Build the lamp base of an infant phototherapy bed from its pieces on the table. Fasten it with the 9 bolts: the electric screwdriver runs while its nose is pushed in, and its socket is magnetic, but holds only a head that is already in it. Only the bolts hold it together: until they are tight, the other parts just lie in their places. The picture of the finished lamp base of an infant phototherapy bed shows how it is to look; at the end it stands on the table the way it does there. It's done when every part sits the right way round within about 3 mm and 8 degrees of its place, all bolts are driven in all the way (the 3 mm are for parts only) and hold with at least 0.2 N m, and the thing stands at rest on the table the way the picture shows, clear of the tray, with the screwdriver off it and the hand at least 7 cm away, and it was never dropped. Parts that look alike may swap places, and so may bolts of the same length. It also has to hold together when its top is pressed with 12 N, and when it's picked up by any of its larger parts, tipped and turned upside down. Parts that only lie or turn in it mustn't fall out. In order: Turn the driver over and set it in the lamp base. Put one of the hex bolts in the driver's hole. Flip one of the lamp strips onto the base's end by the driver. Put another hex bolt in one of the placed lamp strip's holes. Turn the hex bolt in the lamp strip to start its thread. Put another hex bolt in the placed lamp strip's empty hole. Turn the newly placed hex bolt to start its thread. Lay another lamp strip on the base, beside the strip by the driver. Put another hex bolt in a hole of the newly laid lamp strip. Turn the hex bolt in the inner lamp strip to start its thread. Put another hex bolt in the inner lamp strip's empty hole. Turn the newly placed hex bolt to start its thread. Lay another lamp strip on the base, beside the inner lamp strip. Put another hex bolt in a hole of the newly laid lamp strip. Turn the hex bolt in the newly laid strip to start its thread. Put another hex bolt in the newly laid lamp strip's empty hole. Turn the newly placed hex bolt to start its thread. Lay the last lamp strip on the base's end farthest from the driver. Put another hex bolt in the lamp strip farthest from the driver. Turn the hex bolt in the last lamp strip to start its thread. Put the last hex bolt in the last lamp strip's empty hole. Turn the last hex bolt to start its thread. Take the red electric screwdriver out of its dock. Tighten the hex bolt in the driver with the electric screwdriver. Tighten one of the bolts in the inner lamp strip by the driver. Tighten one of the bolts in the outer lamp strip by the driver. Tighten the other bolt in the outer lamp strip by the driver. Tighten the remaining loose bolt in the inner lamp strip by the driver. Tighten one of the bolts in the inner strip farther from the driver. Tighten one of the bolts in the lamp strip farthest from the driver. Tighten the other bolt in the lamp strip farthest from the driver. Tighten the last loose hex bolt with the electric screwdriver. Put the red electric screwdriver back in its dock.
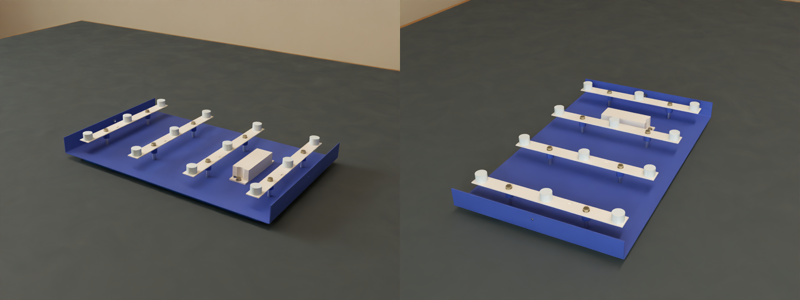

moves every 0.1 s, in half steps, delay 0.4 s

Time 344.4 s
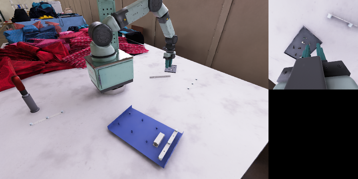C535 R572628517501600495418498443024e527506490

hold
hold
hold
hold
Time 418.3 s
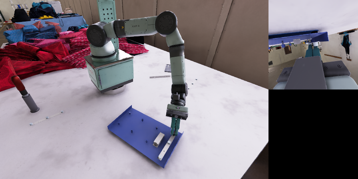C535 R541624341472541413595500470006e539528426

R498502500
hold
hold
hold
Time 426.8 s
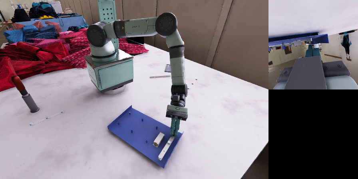C535 R541625341472541413595500470006e539529426

hold
R496502500
hold
R496502502
R498502502
R500502502
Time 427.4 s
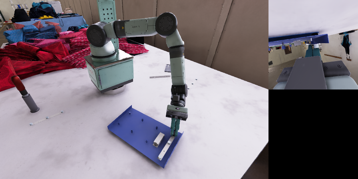C535 R541625341472541413595500470006e539529426

R502504502
hold
hold
R502502500
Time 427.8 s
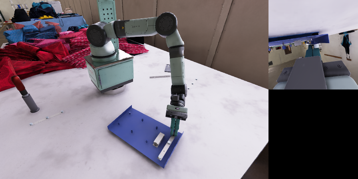C535 R541625341472541413595500470006e539529426

R502502500502500500505
hold
hold
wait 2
R500496500
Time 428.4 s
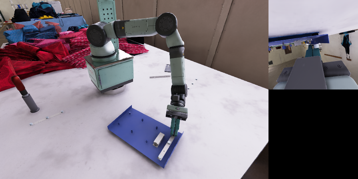C535 R541625341472541413595501469008e539529426

R500492500
R500488500
R500488500
hold
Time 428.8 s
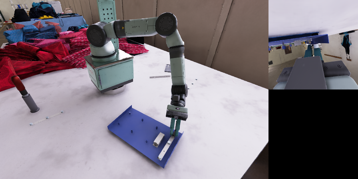C535 R541625341472541413595500469011e539529426

R502496500
hold
R500498500
hold
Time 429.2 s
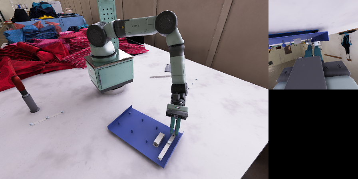C535 R541623341472541413595500469011e539527426

Re507508518
hold
hold
hold
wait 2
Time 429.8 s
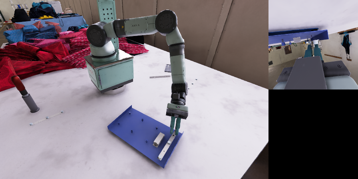C535 R541623341472541413595500469011e539527427

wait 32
R500500500502500498500
R500498500504502496500
R500498498511504489500
R500498498521508479503
R498500498532514468500
R500502500541520460500
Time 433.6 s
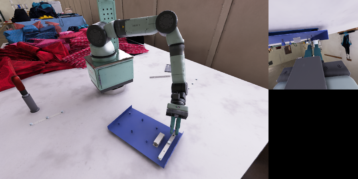C535 R541623341472542414595500469011e540527428

R500504502547526457500
R502504502551528457500
R502502502553530459500
R502500502555532461500
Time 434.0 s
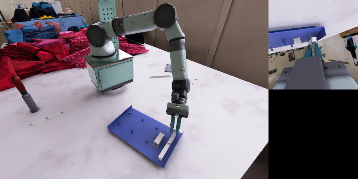C535 R541622341474557422593492463014e536518422

R502500504554534465500
R502500504554534469500
R502502504548530475500
R504504504539524482500
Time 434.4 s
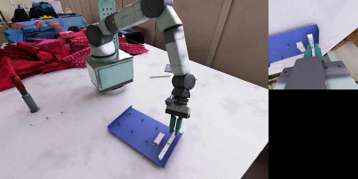C535 R541623342483585451580483442014e521504402

R504508506527516490500
R500508502516510495500
R498506500
R500504500
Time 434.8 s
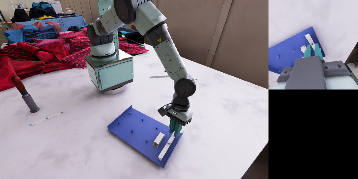C535 R541623342496599487560492421014e498504380

hold
hold
hold
hold
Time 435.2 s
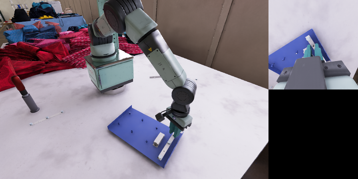C535 R542624342500600500553500415014e492509374

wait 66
R500500500500500498486
R500502500
R498504498500500500500
R498506498
R498506498
R498504500
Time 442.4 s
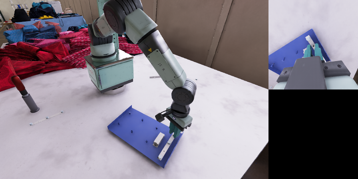C535 R542624343500600500553500415014e492509374

R500504500
R500506500
R500506500
hold
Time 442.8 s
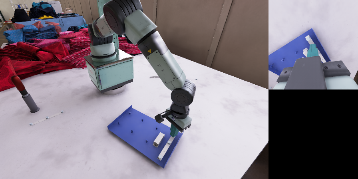C535 R541626342500600500553500415000e492510374

hold
hold
hold
hold
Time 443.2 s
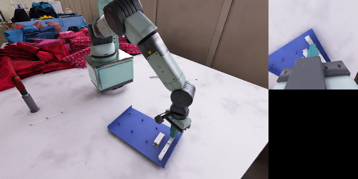C535 R541626342500600500553500415000e492511374

hold
hold
hold
hold
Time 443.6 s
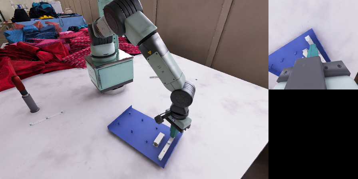C535 R541626342500600500553500415000e492511374

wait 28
R500502502
hold
R502504502
R502504502
R502504504500512500500
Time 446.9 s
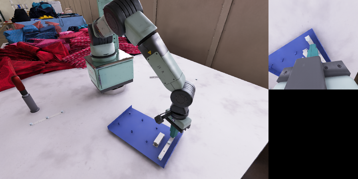C535 R541626342500600500553500415000e492511374

R502504504500548500500
R500504502500582500500
R502504502500598500500
R500504502502600500500
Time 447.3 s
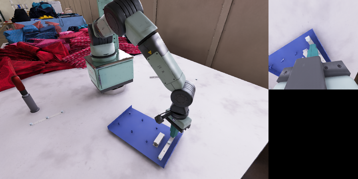C535 R541627342500600500553500415000e492511374

R500504502502600500500
R500504502500602500500
R502504502500602502500
R500504502500602502500
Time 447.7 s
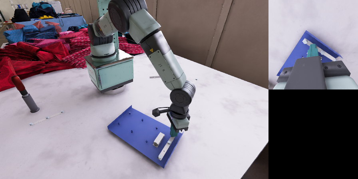C535 R541627343500600500509500400000e496509377

R500504500502604500500
R500504500500602500500
R500504500500602500500
R500504502500602502500
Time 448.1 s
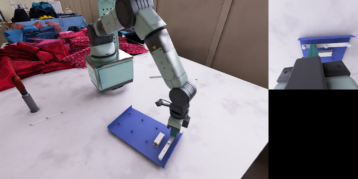C535 R541627343500600500442500419000e502508381

R500504502500602500500
R500504502500600500500
R500504500500604500500
R500504500502604502500
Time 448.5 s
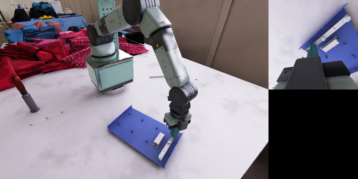C535 R541627343500600500403500477000e507507385

R500504500502602502500
R500502500500600500500
R500504502500600500500
R500504502500602502500
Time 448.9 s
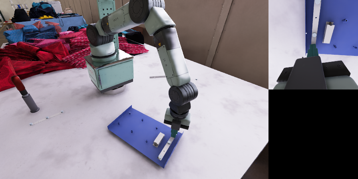C535 R541627343501600500412500547000e512508390

R500504500500590502500
R500504500500554500500
hold
hold
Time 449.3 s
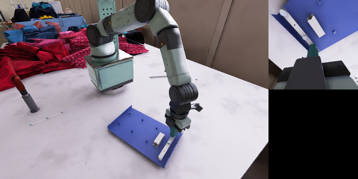C535 R542627343501600501463500593000e517510394

hold
hold
hold
hold
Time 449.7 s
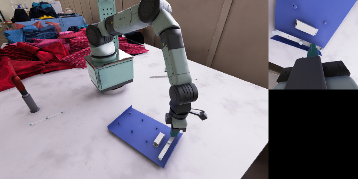C535 R542627343501600500505499600000e520511397

hold
hold
hold
hold
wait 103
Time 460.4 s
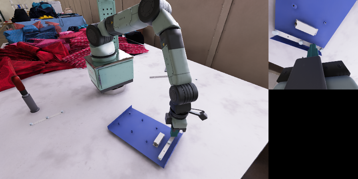C535 R542627343501600500505500600000e520511397

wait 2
R500500500
R500494500
R500482500
R500466500
R501458510500494500500
R506456526500484500500
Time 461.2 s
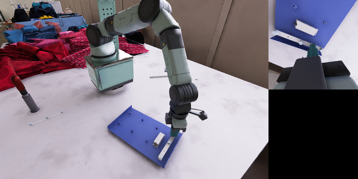C535 R541627343500600501505499600000e520511397

R511464551500470500500
R516474571500456500500
R520484589500446500500
R522492598500440500524
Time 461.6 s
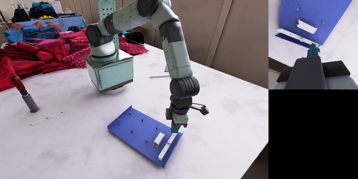C535 R542620344501600500502500600000e520507399

R524494604500436500500
R523496606500434500500
R524496602500438500500
R525496606500438500500
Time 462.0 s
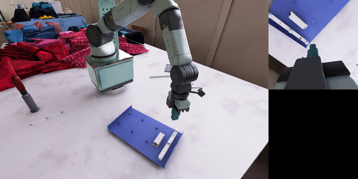C535 R545615359501600500471500596000e519497406

R527496608500436500500
R527494606500438500500
R528496604500438500500
R524500604500436502500
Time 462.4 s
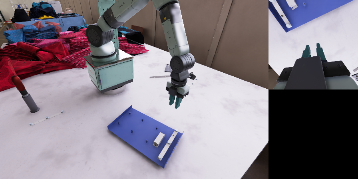C535 R550614381501600500431501572024e519489415

R521502606500436502500
R520502603500438502500
R521504606500436502500
R520508603500438504500
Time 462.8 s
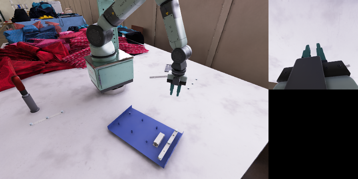C535 R555613403501600500406501535024e520485426

R519508607500436504500
R521506608500436504500
R521506606500436504500
R522506602500438504500
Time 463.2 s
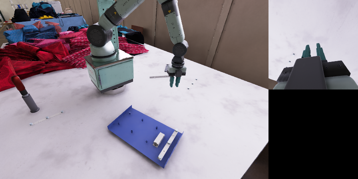C535 R559614424499600499401499490024e522484437

R522508600500438504500
R522508602500438504500
R523512606502436504500
R524512604502436506500
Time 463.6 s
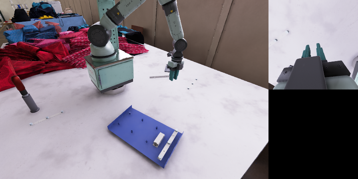C535 R564615446497600498415496447024e525485449

R524516604502436506500
R526514602502438506500
R526514602504438506500
R524514604504438506500
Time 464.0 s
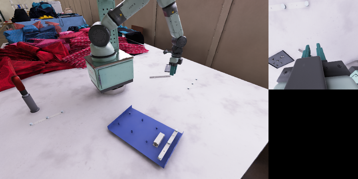C535 R568617467495600496447494415024e527489459

R522518602504438504500
R521520608504436506500
R522520604504438506500
R522522604504438506500
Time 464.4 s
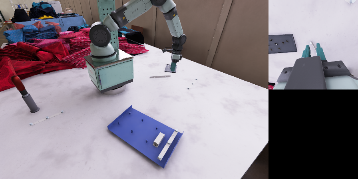C535 R573620488492600495490494401024e531498468

R519524587504448504500
R513526573504456504500
R511524547502472502500
R506520524502486502500
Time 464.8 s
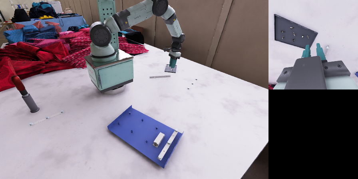C535 R578625512490599493539497408024e534513480

R503514508
hold
hold
hold
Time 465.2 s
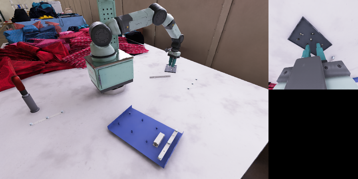C535 R580629523489599492559500419024e535524486

hold
hold
hold
hold
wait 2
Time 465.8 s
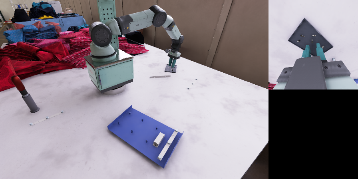C535 R580630523489599492559500419024e535525486

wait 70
R500502500500498500486
R500506500
R498508500
R498510502
R500510502
R500510500
R500510500
R500510500
